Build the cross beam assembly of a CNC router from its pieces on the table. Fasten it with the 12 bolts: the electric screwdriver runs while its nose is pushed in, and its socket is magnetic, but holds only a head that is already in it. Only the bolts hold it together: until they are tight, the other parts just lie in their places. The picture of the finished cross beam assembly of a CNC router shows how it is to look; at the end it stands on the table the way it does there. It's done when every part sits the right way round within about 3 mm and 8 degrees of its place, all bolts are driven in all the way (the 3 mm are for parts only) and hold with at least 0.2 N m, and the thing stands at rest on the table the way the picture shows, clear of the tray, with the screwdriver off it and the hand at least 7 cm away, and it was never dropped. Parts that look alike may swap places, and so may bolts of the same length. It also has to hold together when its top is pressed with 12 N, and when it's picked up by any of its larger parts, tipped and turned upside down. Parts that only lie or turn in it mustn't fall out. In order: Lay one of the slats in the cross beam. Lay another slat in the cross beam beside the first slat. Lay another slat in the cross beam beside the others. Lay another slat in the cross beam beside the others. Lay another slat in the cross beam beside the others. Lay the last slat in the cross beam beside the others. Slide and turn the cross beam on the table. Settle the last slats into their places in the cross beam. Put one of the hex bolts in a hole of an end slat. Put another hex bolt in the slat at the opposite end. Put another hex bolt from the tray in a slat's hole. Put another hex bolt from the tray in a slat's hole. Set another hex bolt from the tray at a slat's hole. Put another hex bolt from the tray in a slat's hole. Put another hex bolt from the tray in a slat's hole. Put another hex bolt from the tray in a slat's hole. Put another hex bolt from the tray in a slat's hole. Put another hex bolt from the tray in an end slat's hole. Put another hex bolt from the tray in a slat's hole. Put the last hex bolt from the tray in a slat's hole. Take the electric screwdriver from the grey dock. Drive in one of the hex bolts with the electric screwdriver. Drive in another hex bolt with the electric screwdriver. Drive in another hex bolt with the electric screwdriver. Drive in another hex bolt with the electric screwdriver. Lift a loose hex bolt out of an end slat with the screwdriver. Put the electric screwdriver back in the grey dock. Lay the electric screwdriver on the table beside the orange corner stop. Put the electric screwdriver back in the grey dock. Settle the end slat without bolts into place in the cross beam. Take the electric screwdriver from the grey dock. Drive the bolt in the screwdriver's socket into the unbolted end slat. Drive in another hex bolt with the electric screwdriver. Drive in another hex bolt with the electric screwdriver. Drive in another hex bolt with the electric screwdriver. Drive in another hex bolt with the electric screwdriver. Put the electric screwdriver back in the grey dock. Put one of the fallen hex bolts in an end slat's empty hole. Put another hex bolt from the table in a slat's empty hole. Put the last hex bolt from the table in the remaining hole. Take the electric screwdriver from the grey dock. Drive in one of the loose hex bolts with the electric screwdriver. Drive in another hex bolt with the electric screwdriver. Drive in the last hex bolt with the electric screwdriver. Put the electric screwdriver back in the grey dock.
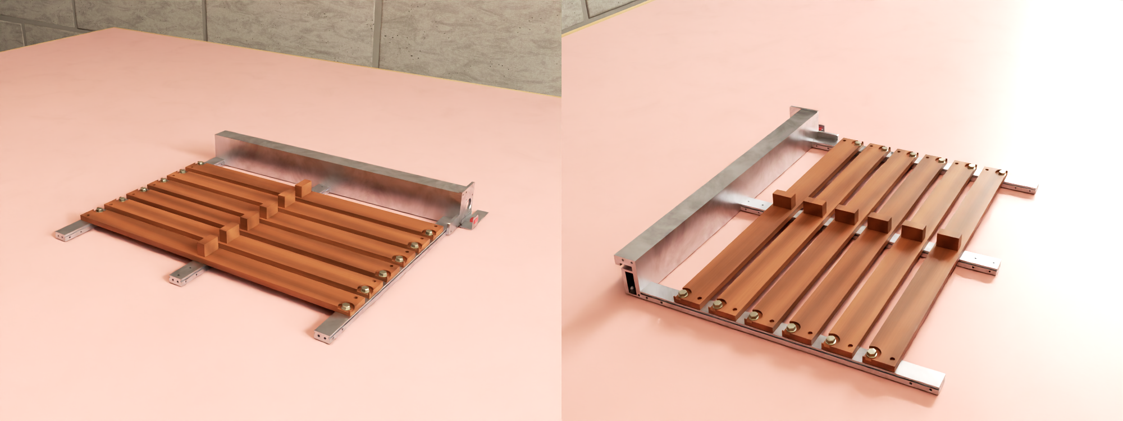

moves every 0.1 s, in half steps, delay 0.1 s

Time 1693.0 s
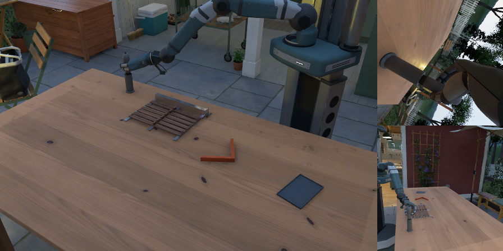C534 R421678662437532571425500434025t516524625i521564626m505563626e537596634

Rt501520495i500488496m500495497
Rt502529491i499482494m500492496
hold
Ri499481493m500491496
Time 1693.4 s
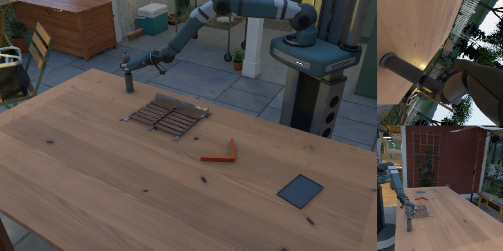C534 R421678662437532571425500434022t515526624i521563625m504563625e537596634

hold
hold
Rt503527490
Rm500491497
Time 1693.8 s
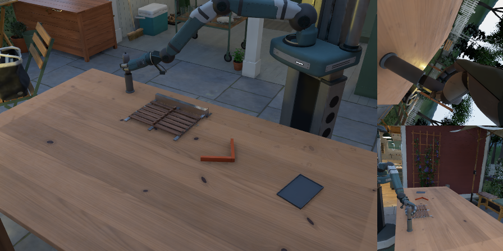C534 R421678662437532571425500434021t515526624i522563625m504562625e537596634

hold
R500498500
R500486500
R502472499
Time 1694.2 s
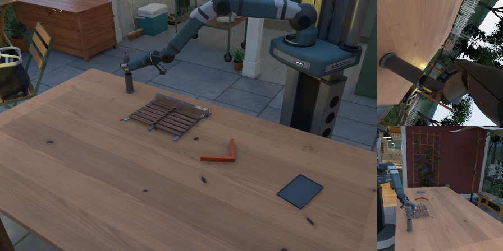C534 R421678662437532571425500434021t515527624i522563625m504562625e537595634

R502454499
R503442501
R501438502
R501438502
